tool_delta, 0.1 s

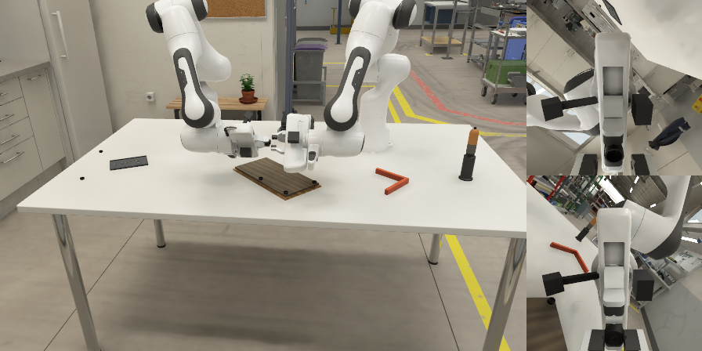R -4 498 1337, 99 0 -14, -10 -71 -70, 15. L 26 499 1332, -99 0 14, -10 71 -70, 27. Camera 1439, -1 42 91, 100 3 0

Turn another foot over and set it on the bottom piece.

R500500500500500500494 L499499503500500500500
